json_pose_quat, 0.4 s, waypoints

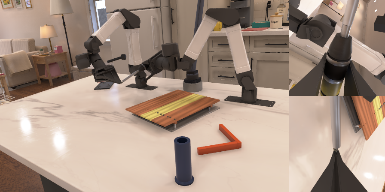R 293 -239 103, 19 73 -66, 36 58 74, 2. L 161 -178 154, -41 -91 -3, 33 -18 93, 31. Camera 1110 585 411, -73 -60 -32, -61 79 -10
{"right": {"position": [0.293, -0.239, 0.103], "rotation": [0.010, 0.206, 0.887, 0.412], "gripper": 0.002}, "left": {"position": [0.161, -0.178, 0.154], "rotation": [0.640, 0.719, -0.015, -0.271], "gripper": 0.031}}

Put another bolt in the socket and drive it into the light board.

{"right": {"position": [0.290, -0.238, 0.104], "rotation": [0.012, 0.207, 0.887, 0.412], "gripper": 0.000}, "left": {"position": [0.161, -0.178, 0.155], "gripper": 0.026}}
